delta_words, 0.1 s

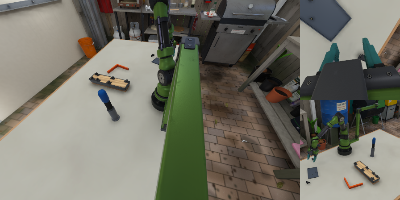R 171 444 836, 20 96 18, 91 -25 34, 55. Camera 540, 0 78 62, 100 0 0

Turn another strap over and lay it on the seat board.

R right 35 down 1 near 27 tipaway 3 cw 15 tipleft 6
